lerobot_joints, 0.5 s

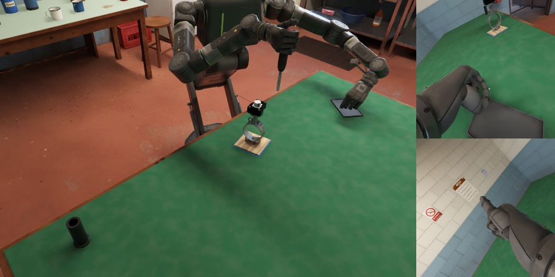R joints 74 19 -52 105 1 -61 141, 614 24 457, 58 81 4, 81 -58 9, 0, tips 66 95 80, 22 38 67, 5 35 63, -11 34 63, -29 46 73. L joints 62 56 -61 58 120 -75 -65, 511 372 41, -18 -22 -96, -52 85 -10, 0, tips 18 -40 105, 19 -54 107, 6 -44 68, -10 -41 60, -22 -40 55. Torso joints 248. Base. Camera 1429 -578 835, -73 24 -64, 31 95 0
{"right_j1.pos": 73.5, "right_j2.pos": 19.2, "right_j3.pos": -51.9, "right_j4.pos": 105.4, "right_j5.pos": 0.8, "right_j6.pos": -60.7, "right_j7.pos": 141.1, "right_grip.pos": 0, "right_thumb_x.pos": 65.8, "right_thumb_y.pos": 95.0, "right_thumb_z.pos": 79.8, "right_index_x.pos": 21.8, "right_index_y.pos": 38.4, "right_index_z.pos": 67.3, "right_middle_x.pos": 4.8, "right_middle_y.pos": 34.8, "right_middle_z.pos": 62.8, "right_ring_x.pos": -11.2, "right_ring_y.pos": 34.0, "right_ring_z.pos": 62.8, "right_little_x.pos": -28.9, "right_little_y.pos": 46.0, "right_little_z.pos": 72.9, "left_j1.pos": 61.7, "left_j2.pos": 56.1, "left_j3.pos": -61.2, "left_j4.pos": 58.4, "left_j5.pos": 120.1, "left_j6.pos": -74.6, "left_j7.pos": -65.0, "left_grip.pos": 0, "left_thumb_x.pos": 18.0, "left_thumb_y.pos": -40.2, "left_thumb_z.pos": 105.3, "left_index_x.pos": 19.0, "left_index_y.pos": -53.6, "left_index_z.pos": 107.2, "left_middle_x.pos": 6.2, "left_middle_y.pos": -43.8, "left_middle_z.pos": 67.8, "left_ring_x.pos": -9.9, "left_ring_y.pos": -41.2, "left_ring_z.pos": 60.5, "left_little_x.pos": -21.5, "left_little_y.pos": -40.3, "left_little_z.pos": 54.8, "t1.pos": 247.8, "forward.pos": 0.0, "left.pos": 0.0, "turn_left.pos": 0.0}

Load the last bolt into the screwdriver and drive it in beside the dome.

{"right_j1.pos": 76.9, "right_j2.pos": 10.2, "right_j3.pos": -54.4, "right_j4.pos": 99.9, "right_j5.pos": -2.8, "right_j6.pos": -64.5, "right_j7.pos": 141.6, "right_grip.pos": 0, "right_thumb_x.pos": 64.0, "right_thumb_y.pos": 95.5, "right_thumb_z.pos": 79.9, "right_index_x.pos": 21.9, "right_index_y.pos": 40.7, "right_index_z.pos": 64.0, "right_middle_x.pos": 4.9, "right_middle_y.pos": 38.1, "right_middle_z.pos": 58.7, "right_ring_x.pos": -12.1, "right_ring_y.pos": 36.6, "right_ring_z.pos": 60.3, "right_little_x.pos": -28.9, "right_little_y.pos": 46.0, "right_little_z.pos": 71.8, "left_j1.pos": 59.0, "left_j2.pos": 49.0, "left_j3.pos": -58.2, "left_j4.pos": 60.1, "left_j5.pos": 124.9, "left_j6.pos": -67.0, "left_j7.pos": -52.4, "left_grip.pos": 0, "left_thumb_x.pos": 18.1, "left_thumb_y.pos": -41.4, "left_thumb_z.pos": 104.3, "left_index_x.pos": 19.0, "left_index_y.pos": -52.5, "left_index_z.pos": 106.8, "left_middle_x.pos": 6.1, "left_middle_y.pos": -44.0, "left_middle_z.pos": 68.1, "left_ring_x.pos": -9.9, "left_ring_y.pos": -41.2, "left_ring_z.pos": 60.5, "left_little_x.pos": -20.8, "left_little_y.pos": -40.1, "left_little_z.pos": 54.0, "t1.pos": 248.6, "forward.pos": 0.1, "left.pos": 0.0, "turn_left.pos": 0.0}
